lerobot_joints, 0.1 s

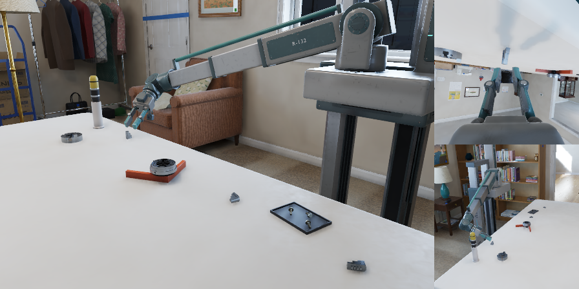R joints 76 74 190 190 55 -88 61, 417 -707 56, 77 33 -55, -48 87 -15, 22. Torso joints 688. Base. Camera 1106 475 405, -66 -68 -31, -72 70 0
{"j1.pos": 76.2, "j2.pos": 73.6, "j3.pos": 189.6, "j4.pos": 189.6, "j5.pos": 55.4, "j6.pos": -88.5, "j7.pos": 61.2, "grip.pos": 23, "t1.pos": 688.5, "forward.pos": 0.0, "left.pos": 0.0, "turn_left.pos": 0.0}

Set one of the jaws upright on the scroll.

{"j1.pos": 77.4, "j2.pos": 71.8, "j3.pos": 183.1, "j4.pos": 183.1, "j5.pos": 62.1, "j6.pos": -85.0, "j7.pos": 67.4, "grip.pos": 23, "t1.pos": 688.5, "forward.pos": 0.0, "left.pos": 0.0, "turn_left.pos": 0.0}
